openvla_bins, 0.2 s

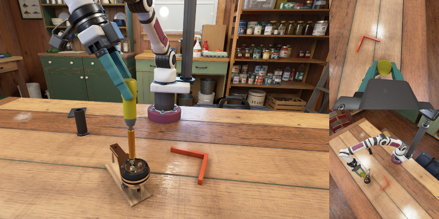R -75 -40 403, 45 85 29, -11 38 -92, 34. Camera 395, 1 -93 -38

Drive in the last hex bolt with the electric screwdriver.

128 130 129 127 126 128 77
